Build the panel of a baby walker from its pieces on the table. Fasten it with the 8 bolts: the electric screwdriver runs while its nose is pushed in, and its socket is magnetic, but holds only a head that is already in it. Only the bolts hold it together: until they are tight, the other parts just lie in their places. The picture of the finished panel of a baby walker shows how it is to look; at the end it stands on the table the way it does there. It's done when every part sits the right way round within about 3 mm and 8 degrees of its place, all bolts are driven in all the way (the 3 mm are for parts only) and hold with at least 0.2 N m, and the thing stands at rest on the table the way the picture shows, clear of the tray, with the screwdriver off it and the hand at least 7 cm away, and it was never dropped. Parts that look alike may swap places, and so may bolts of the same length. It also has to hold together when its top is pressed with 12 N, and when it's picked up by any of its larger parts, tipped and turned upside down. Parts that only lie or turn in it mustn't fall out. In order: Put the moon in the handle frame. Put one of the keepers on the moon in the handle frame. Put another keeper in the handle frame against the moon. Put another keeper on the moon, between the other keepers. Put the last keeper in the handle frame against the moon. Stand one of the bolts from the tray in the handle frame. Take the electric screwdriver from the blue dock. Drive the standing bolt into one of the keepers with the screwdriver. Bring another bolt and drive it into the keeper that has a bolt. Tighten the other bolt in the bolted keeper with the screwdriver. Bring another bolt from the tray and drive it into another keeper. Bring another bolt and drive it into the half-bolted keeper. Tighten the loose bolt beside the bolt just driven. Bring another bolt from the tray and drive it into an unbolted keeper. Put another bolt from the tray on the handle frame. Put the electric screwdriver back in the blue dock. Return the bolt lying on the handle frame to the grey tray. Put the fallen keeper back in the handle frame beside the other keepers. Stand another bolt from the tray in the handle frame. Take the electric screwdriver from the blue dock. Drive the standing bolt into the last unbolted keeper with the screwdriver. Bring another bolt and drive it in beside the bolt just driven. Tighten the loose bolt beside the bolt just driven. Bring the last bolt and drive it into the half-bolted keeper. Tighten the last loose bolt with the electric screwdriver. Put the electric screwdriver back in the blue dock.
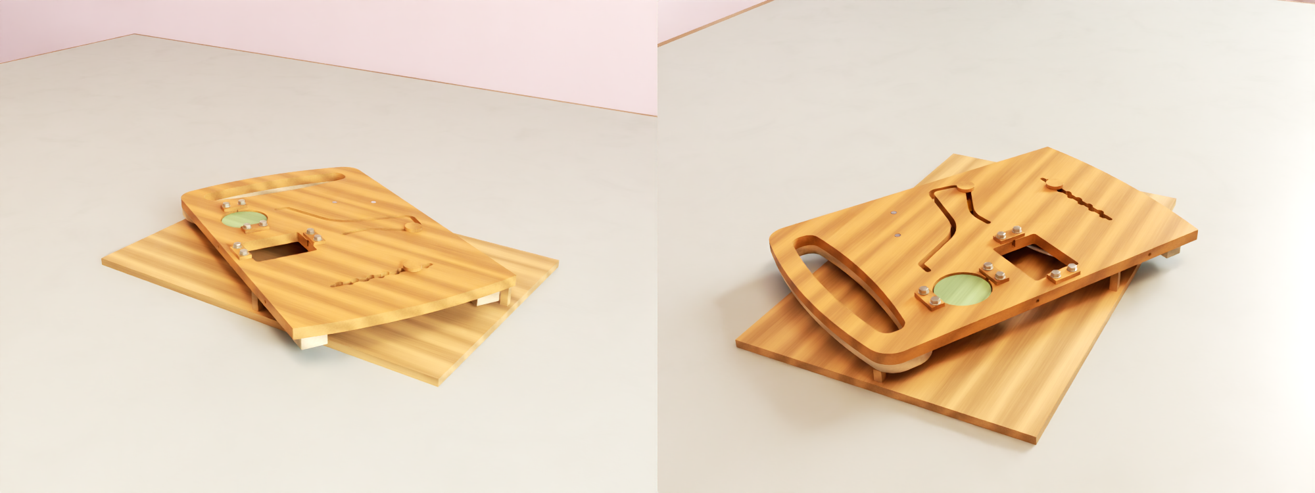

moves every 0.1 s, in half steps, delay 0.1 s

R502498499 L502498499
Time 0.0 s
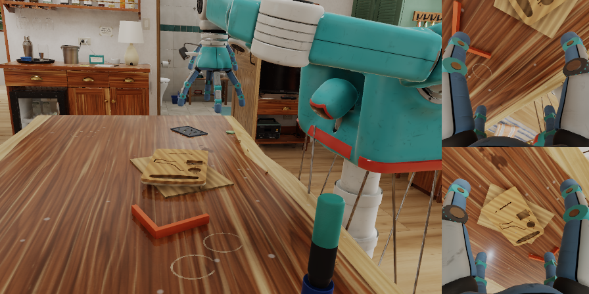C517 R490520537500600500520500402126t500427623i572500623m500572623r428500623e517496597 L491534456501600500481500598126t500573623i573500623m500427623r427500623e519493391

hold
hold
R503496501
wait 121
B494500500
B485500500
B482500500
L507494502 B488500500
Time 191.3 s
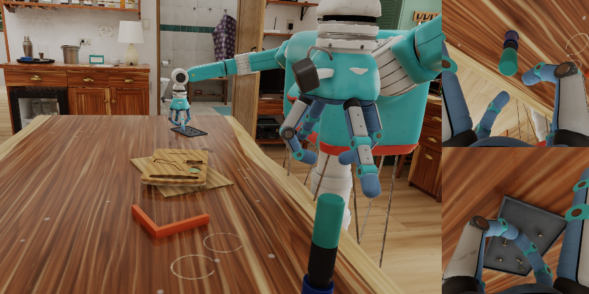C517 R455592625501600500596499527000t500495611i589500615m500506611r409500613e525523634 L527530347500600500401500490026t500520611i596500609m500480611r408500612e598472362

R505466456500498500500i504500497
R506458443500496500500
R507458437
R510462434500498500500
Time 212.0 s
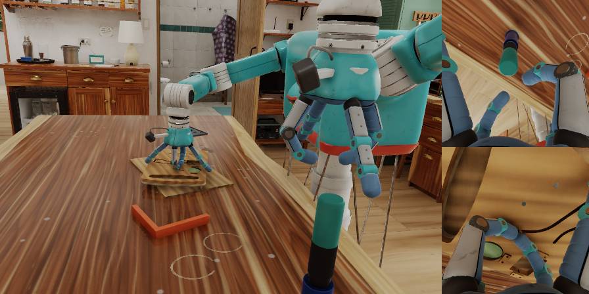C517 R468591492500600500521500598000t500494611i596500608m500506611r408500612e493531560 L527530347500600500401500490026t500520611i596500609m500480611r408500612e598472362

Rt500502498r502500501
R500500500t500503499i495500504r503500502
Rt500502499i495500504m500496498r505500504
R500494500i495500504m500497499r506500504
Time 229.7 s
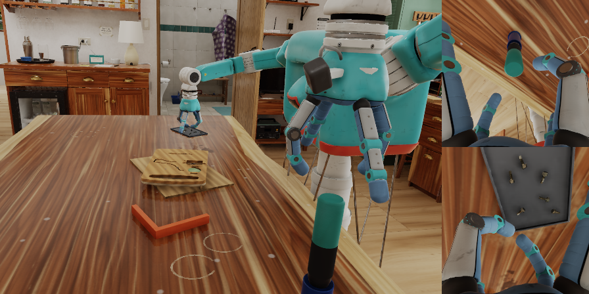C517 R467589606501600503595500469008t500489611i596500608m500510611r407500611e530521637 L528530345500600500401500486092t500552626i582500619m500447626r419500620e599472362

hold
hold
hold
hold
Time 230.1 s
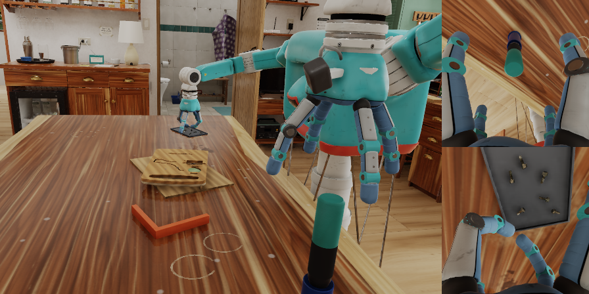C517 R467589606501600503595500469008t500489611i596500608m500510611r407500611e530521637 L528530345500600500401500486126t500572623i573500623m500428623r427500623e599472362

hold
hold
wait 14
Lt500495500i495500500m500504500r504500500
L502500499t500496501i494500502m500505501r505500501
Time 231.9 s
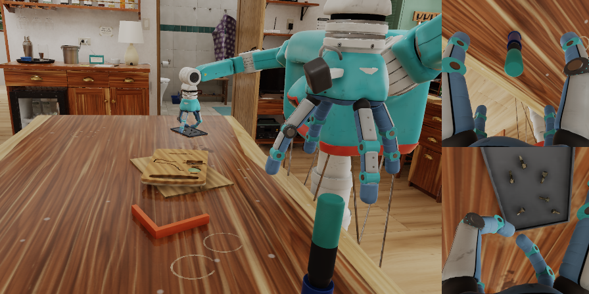C517 R467589606501600503595500469008t500489611i596500608m500510611r407500611e530521637 L528530345500600500401500486126t500572623i573500623m500428623r427500623e599472362

L504504501t500493502i489500503m500511503r511500503
L504508501t500490502i485500503m500514503r514500503
L504510501t500494501i491500502m500508502r508500502
L503514501498500501500t500494501i491500501m500509501r509500501
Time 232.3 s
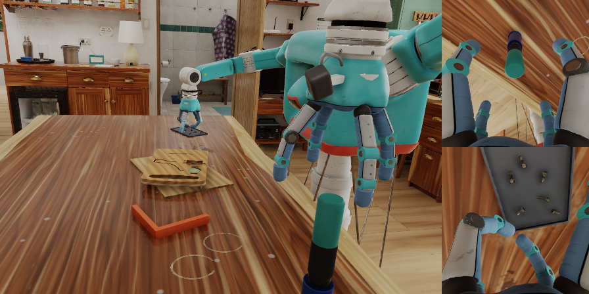C517 R467589606501600503595500469008t500489611i596500608m500510611r407500611e530521637 L529532345500600501401500486109t500562625i559500626m500440626r440500626e599472362

L501520502t500499500i498500500m500502500r502500500
L502540499t500496500i494500500m500506500r506500500
L501558497t500494499i493500499m500507499r507500499
L499566498t500493499i492500499m500508499r508500499
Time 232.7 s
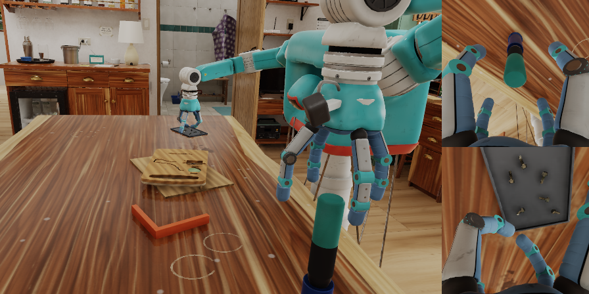C517 R467589606501600503595500469008t500489611i596500608m500510611r407500611e530521637 L529540345500600500401500486098t500558625i553500626m500446626r446500627e599472362

L500566500t500493499i492500499m500508499r508500499
L503558501t500492499i492500498m500508498r508500498
L504550501t500492499i492500498m500509498r509500498
L502536499t500489498i490500497m500511497r511500497
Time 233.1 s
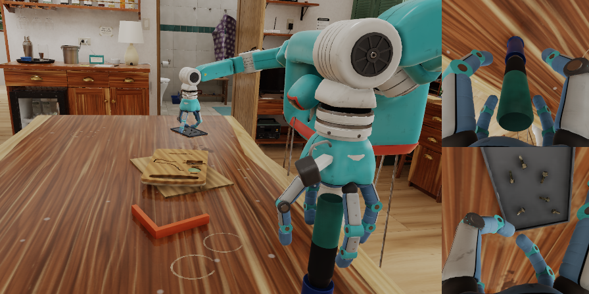C517 R467589606501600503595500469008t500489611i596500608m500510611r407500611e530521637 L529554345500600500401500486078t500548624i543500624m500456625r456500625e596474360

L502520499t500500499i505500499m500496499r496500499
L502506499
hold
hold
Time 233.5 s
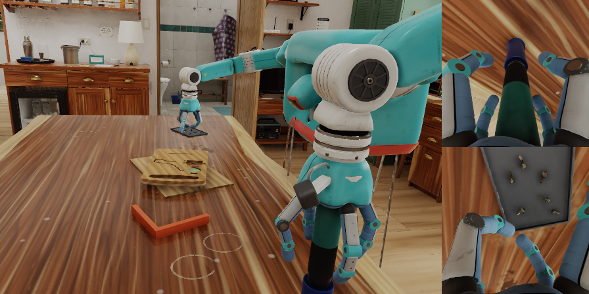C517 R467589606501600503595500469008t500489611i596500608m500510611r407500611e530521637 L529558345500600500401500486076t500546623i544500623m500456623r456500623e594476359

hold
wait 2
L500498500
L500500500
L501504502
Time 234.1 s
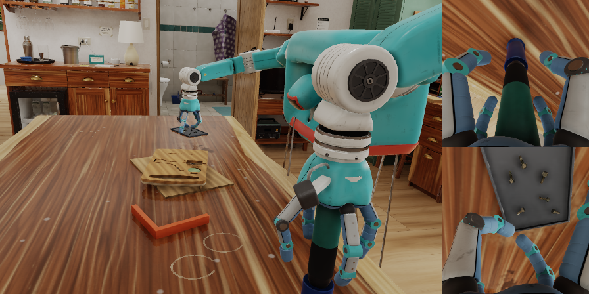C517 R467589606501600503595500469008t500489611i596500608m500510611r407500611e530521637 L529559345500600500401500486079t500546623i546500623m500454623r454500623e594476359

L503504501
L502504499
L502498499
hold
hold
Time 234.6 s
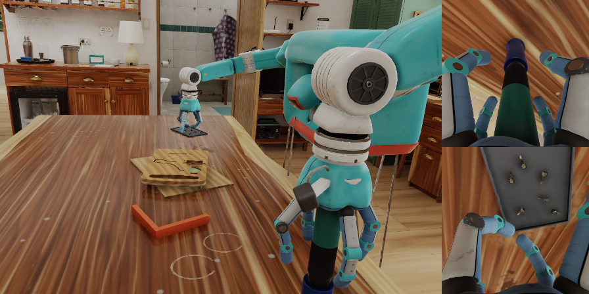C517 R467589606501600503595500469008t500489611i596500608m500510611r407500611e530521637 L529559345500600500401500486079t500546623i546500623m500454623r454500623e594476359

hold
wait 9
Lt500496500i497500500m500503500r503500500
Lt500495500i495500500m500505500r505500500
Lt500495500i495500500
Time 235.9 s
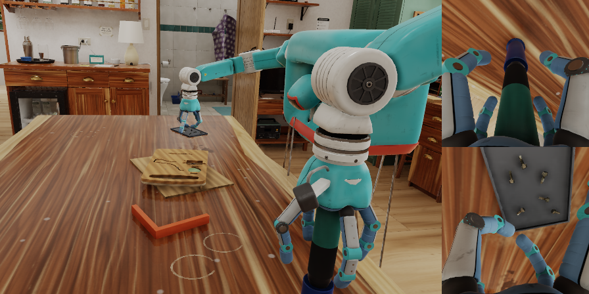C517 R467589606501600503595500469008t500489611i596500608m500510611r407500611e530521637 L529559345500600500401500486078t500546623i546500623m500454623r454500623e594476359

Lt500495500i495500500m500505500r505500500
Lt500495500i495500500m500505500r505500500
Lt500495500i495500500m500505500r505500500
Lt500495500i495500500m500505500r505500500
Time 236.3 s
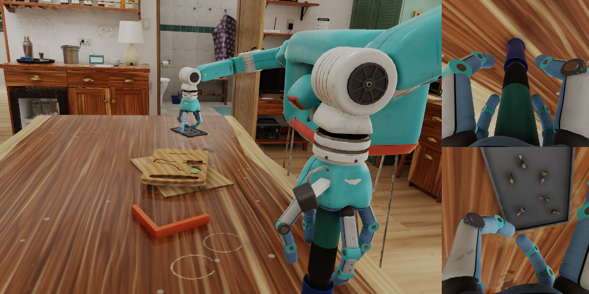C517 R467589606501600503595500469008t500489611i596500608m500510611r407500611e530521637 L529559345500600500401500486064t500538623i540500623m500461623r461500623e594476359

Lt500495500i495500500m500505500r505500500
Lt500495500i495500500m500505500r505500500
Lt500495500i495500500m500505500r505500500
Lt500495500i495500500m500505500r506500500
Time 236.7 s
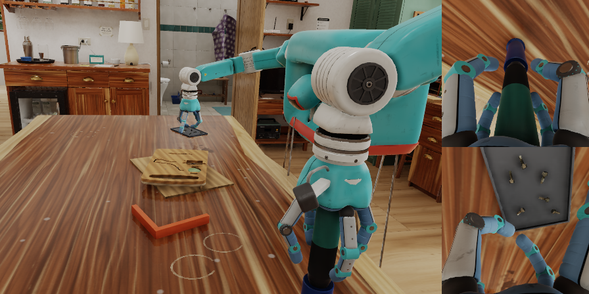C517 R467589606501600503595500469008t500489611i596500608m500510611r407500611e530521637 L529559345500600500401500486052t500532623i534500623m500466623r466500623e594476359

Lt500495500i495500500m500505500r506500500
Lt500495500i495500500m500505500r506500500
Lt500495500i495500500m500506500r506500500
Lt500495500i495500500m500506500r506500500
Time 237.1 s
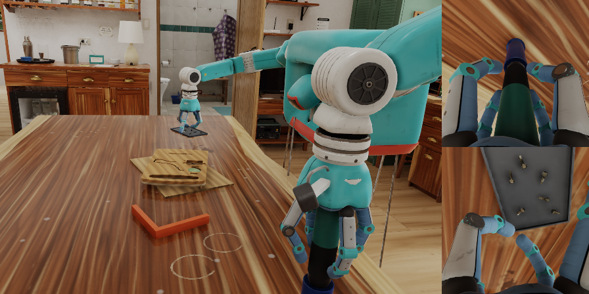C517 R467589606501600503595500469008t500489611i596500608m500510611r407500611e530521637 L529559345500600500401500486042t500527623i529500623m500471623r472500623e594476359

Lt500495500i495500500m500506500r506500500
Lt500495500i495500500m500506500r506500500
Lt500495500i495500500m500506500r506500500
Lt500501500i495500500m500506500r501500499
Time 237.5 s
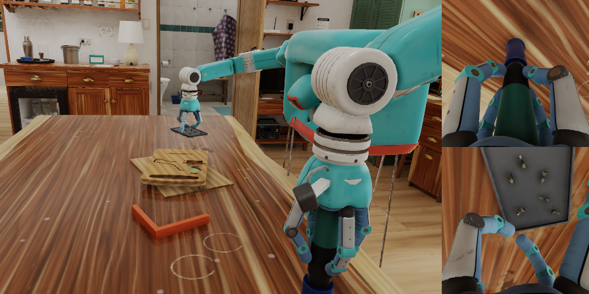C517 R467589606501600503595500469008t500489611i596500608m500510611r407500611e530521637 L529559345500600500401500486030t500521623i523500623m500478624r478500624e594476359

Li495500500m500501499
Lt500494498i495500498m500508497r509500497
Lt500482492i479500488m500524487r525500488
Lt500473485i466500476m500536475r537500475
Lt500471480i462500470m500540468r541500468
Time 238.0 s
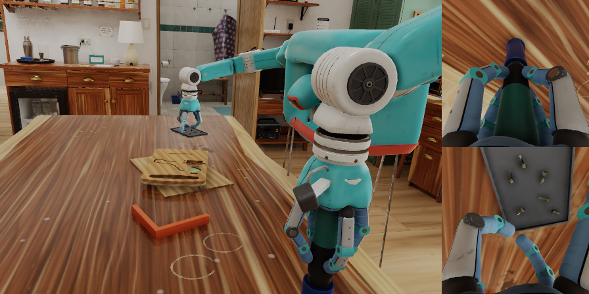C517 R467589606501600503595500469008t500489611i596500608m500510611r407500611e530521637 L529559345500600500401500486026t500520623i519500623m500480624r479500624e594476359

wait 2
L502494499t500472481i464500471
L502480499
L502462499
L502432499
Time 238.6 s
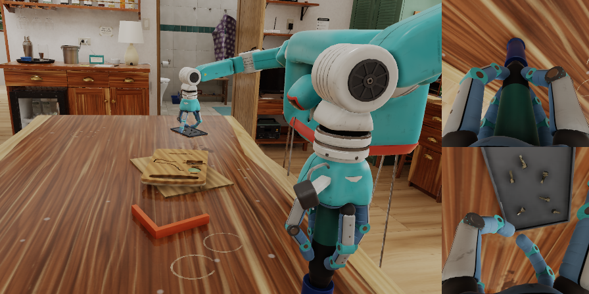C517 R467589606501600503595500469008t500489611i596500608m500510611r407500611e530521637 L529557345500600500401500486025t500519623i518500622m500481623r480500623e594476360

L502410499
L500406500
L501410497502500499500
L501420497
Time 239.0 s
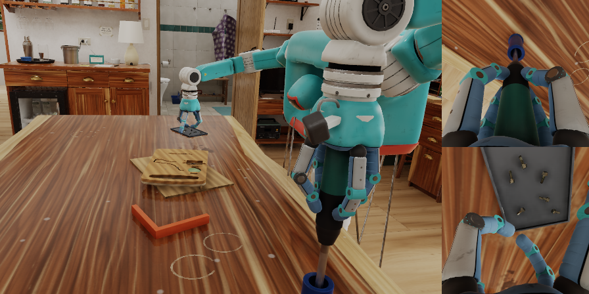C517 R467589606501600503595500469008t500489611i596500608m500510611r407500611e530521637 L529538345500600500401500486024t500519623i518500622m500481623r480500623e599471363

L501428497r540499468
L502446499r540499468
L503466501i464499472r540499468
L501482502i464499472r540499468
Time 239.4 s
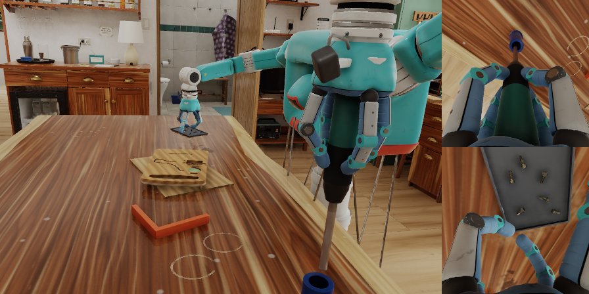C517 R467589606501600503595500469008t500489611i596500608m500510611r407500611e530521637 L529527344500600500401500486024t500519623i518500622m500481623r480500623e599470363

Li464499472r540499468
Li464499472r540499468
Li464499472r540499468
Li464499472r540499468
Li464499472r540499468
Li464499472m501539469r540499468
Li464499472m501539469r540499468
Li464499472r540499468
Li464499472m501539468r540499468
Li464499472m501539468r540499468
Li464499473m501539469r540499468
Li464498473m501539469r540499468
Li464498473m501539469r540499468
Li464498473m501539469r540498468
Li464498473m501539469r540498468
Li464498473m501539469r540498468
Li464498473m501539469r540498468
Li464498473m501539469r540498468
Li464498473m501539469r540498468
Li464498473m501539469r540498468
Li464498473m501539469r540498468
Li464498473m501539469r540498468
Li464498473m501539469r540498467
Li464498473m501539469r540498467
Li464498473m501539469r540498467
Li464498473m501539469r540498467
Li464498473m501539469r540498467
Li464498473m501539469r540498467
Li464497473m501539469r540498467
Li464497473m501539469r540498467
Li464497473m501539468r540498467
Li464497473m502539468r540498467
Li464497473m502540468r540498467
Li464497473m502540468r540498467
Li464497473m502540468r540498467
Li464497473m502540468r540498467
L499496509i464497473m502540468r540498467
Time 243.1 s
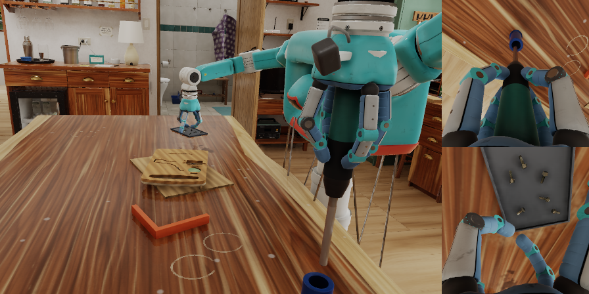C517 R467589606501600503595500469008t500489611i596500608m500510611r407500611e530521637 L529526345500600501401500486024t500519623i519500622m500481623r480500623e599470363

L490498527i464497473m502540468r540498467
L479502551i464497473m502540468r540497467
L471506577i464497473m502540468r540497467
L465508592501500502500i464497473m502540468r540497467
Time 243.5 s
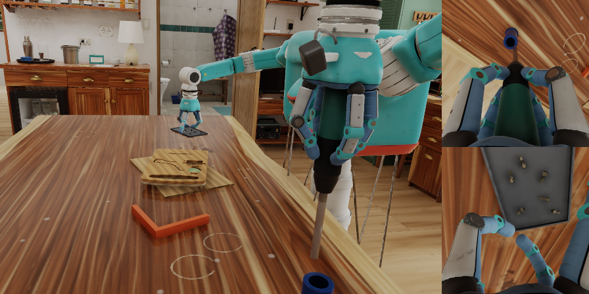C517 R467589606501600503595500469008t500489611i596500608m500510611r407500611e530521637 L526527353500600500401500486024t500519623i519500622m500481623r480500623e597471362

L463506592i464497473m502540468r540497467
L462506590i464497473m502540468r540497467
L462506590i464497473m502540468r540497467
L464506590i464497473m502540468r540497467
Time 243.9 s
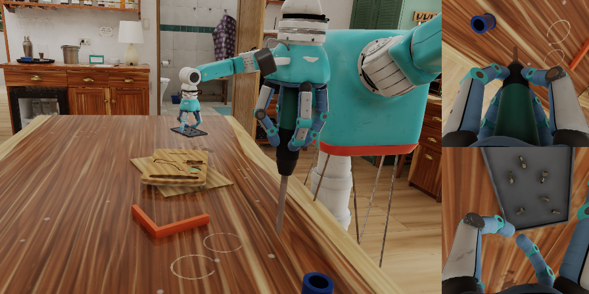C517 R467589606501600503595500469008t500489611i596500608m500510611r407500611e530521637 L518530371499600501401499486024t500519623i519500622m500481623r480500623e590476359

L466506589i464497473m502540468r540497467e423548483
L465508592i464497473m502540468r540497467
L463508592i464497473m502540468r540497467
L464508594i464497473m502540468r540497467e398544510
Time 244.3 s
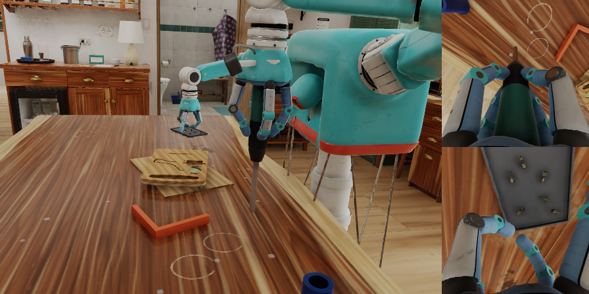C517 R467589606501600503595500469008t500489611i596500608m500510611r407500611e530520637 L510532391499600501401499486024t500519623i519500622m500481623r480500623e573487355

L464506594i464497474m502540468r540497467
L464506596i464497474m502540468r540497467
L464508594i464497474m502540468r540497467
L463506592i464497474m502540468r540497467
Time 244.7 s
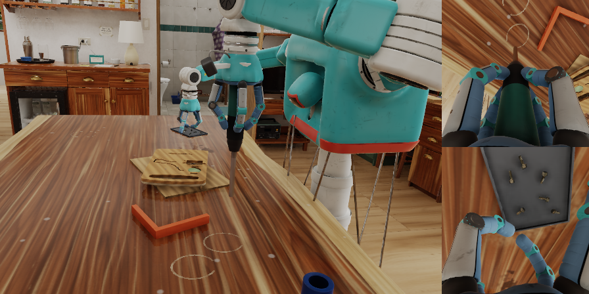C517 R467589606501600503595500469008t500489611i596500608m500510611r407500611e530520637 L502535411500600501401500486024t500519623i519500623m500481623r480500623e550497359

L465504592i464497474m502540468r540497467e414504554
L465504592i464497474m502540468r540497467e423488559
Re501506502 L465504592i464497473m502540467r540497467
L465506592i464497473m502540467r540497467e428504570
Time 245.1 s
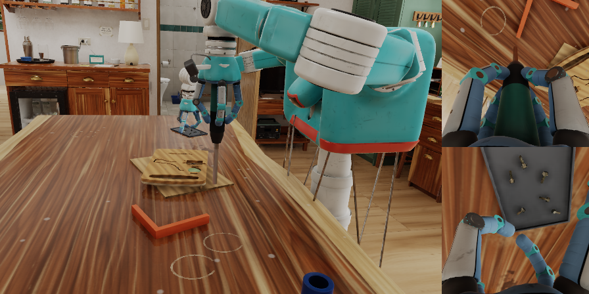C517 R467589606501600503595500469008t500489611i596500608m500510611r407500611e530520637 L492537434500600500401500486024t500519623i519500623m500481623r480500623e527499375

L465508592i464497474m502540468r540497467
L463498592i464497474m502540468r540497467
L465504592i464497474m502540468r540497467
L463506592i464497473m502540467r540497467
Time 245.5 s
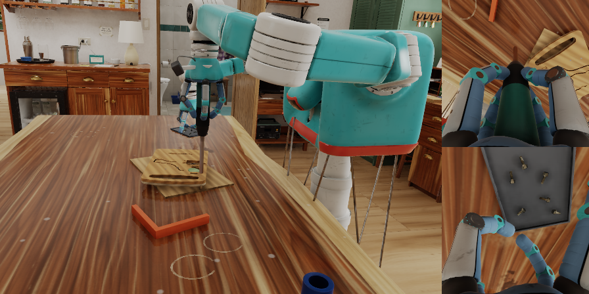C517 R467589606501600503595500469008t500489611i596500608m500510611r407500611e530521637 L484540455500600501401500486024t500519623i519500623m500481623r480500623e513500392

L463506592i464497473m502540467r540497467
L465504592i464497473m502540467r540497467
L466508594i464497473m502540467r540497467
L466510589i464497474m502540467r540497467
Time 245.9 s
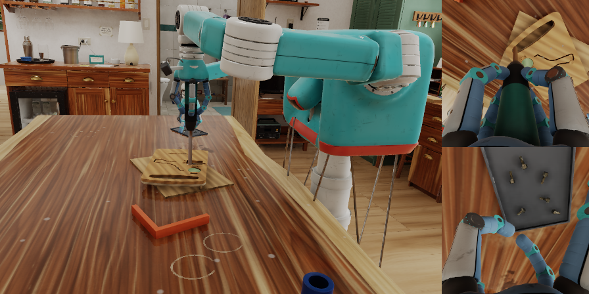C517 R467589606501600503595500469008t500489611i596500608m500510611r407500611e530521637 L477542473500600500401500486024t500519623i519500622m500481623r480500623e507500408

L469508580i464496474m502540467r540497467
L475504563i464496474m502540467r540497467
L484500541i464496474m502540467r540497467
L494498521t501473482i464496474m502540467r540497467
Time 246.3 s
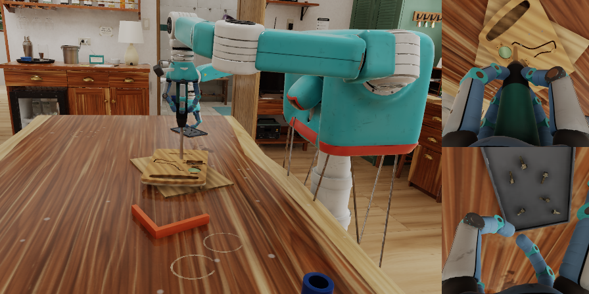C517 R467589606501600503595500469008t500489611i596500608m500510611r407500611e530521637 L470545490500600500401500486024t500519623i519500623m500481623r480500623e503500426

L498496507i464496474m502540467r540497467
Li464496474m502540467r540497467
Li464496474m502540467r540497467
Li464496474m502540467r540497467
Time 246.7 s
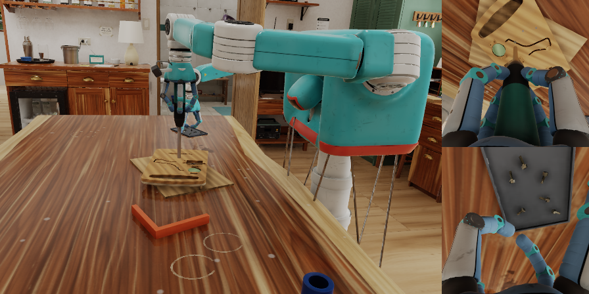C517 R467589606501600503595500469008t500489611i596500608m500510611r407500611e530521637 L468546493500600501401500486024t500519623i519500623m500481623r480500623e503501429

Li464496474m502540467r540497467
Li464496474m502540467r540497467
Lt501473482i464496474m502540467r540497467
Lt501473482i464496474m502540467r540497467
Lt501473482i464496474m502540467r540497467
Lt501473482i464496474m502540467r540497467
Lt501473482i464496474m502540467r540497467
Lt501473482i464496474m502540467r540497467
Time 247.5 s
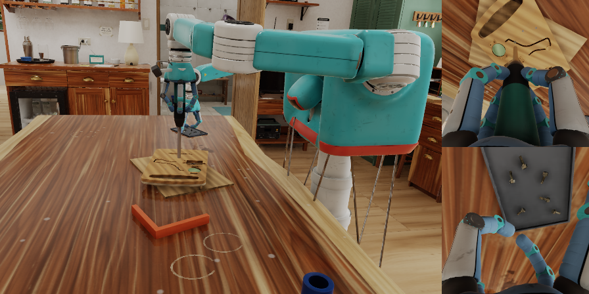C517 R467589606501600503595500469008t500489611i596500608m500510611r407500611e530521637 L468546493500600501401500486024t500519623i519500623m500481623r480500623e503501429

Lt501473482i464496474m502540467r540497467
Lt501473482i464496474m503540467r540497467
Lt501473482i464496474m503540467r540497467
Lt501473482i464496474m503540467r540497467
Lt501473482i464496474m503540467r540497467
Lt501473482i464496474m503540467r540496467
Lt501473482i464496474m503540467r540496467
L501498497t501473482i464496474m503540467r540496467
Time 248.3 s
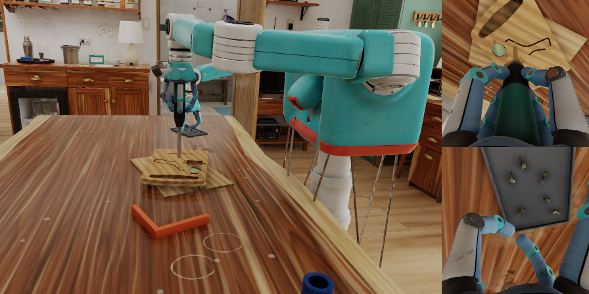C517 R467589606501600503595500469008t500489611i596500608m500510611r407500611e530521637 L468546493500600501401500486024t500519623i519500623m500481623r480500623e503501429

L501504496t501473482i464496474m503540467r540496467
L498510494t501473482i464496474m503540467r540496467
L497514492t501473482i464496474m503540467r540496467
L498516494t501473482i464496474m503540467r540496467
